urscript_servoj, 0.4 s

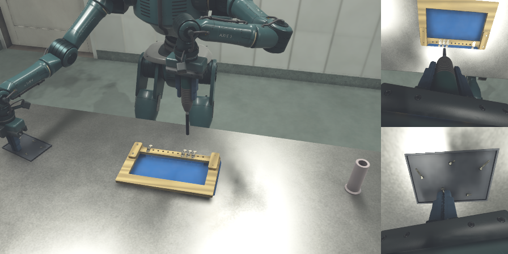R joints 49 22 -6 39 -161 89 172, 570 -423 17, 0 0 -100, 10 99 0, 3. L joints 82 39 -71 98 86 -105 50, 472 174 260, -1 0 -100, -14 -99 0, 35. Torso joints 409. Base. Camera 1361 393 832, -77 -18 -61, -23 97 0
servoj([0.8556, 0.3925, -0.1061, 0.6771, -2.8040, 1.5530, 3.0050]) # right
rq_move(248) # right
servoj([1.4314, 0.6777, -1.2430, 1.7163, 1.5008, -1.8272, 0.8711]) # left
rq_move(173) # left
set_torso([0.409])
set_base([0.000, 0.000, 0.0000])

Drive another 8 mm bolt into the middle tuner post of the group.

servoj([0.8357, 0.3953, -0.1031, 0.6982, -2.7995, 1.5551, 3.0083]) # right
rq_move(240) # right
servoj([1.4330, 0.6771, -1.2418, 1.7154, 1.5026, -1.8290, 0.8712]) # left
rq_move(253) # left
set_base([0.000, 0.000, 0.0001])
